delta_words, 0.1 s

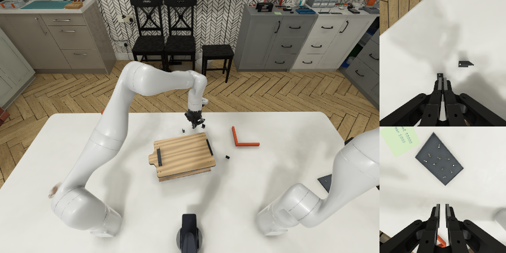R 641 651 346, -10 99 3, -48 -2 -88, 11. L 28 783 659, 0 100 0, 85 0 -52, 1. Camera 1581, 0 77 63, 100 0 0

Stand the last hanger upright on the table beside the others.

R right 35 down 10 near 12 tipnear 2 tipright 5 L down 2 tipaway 0 close 1
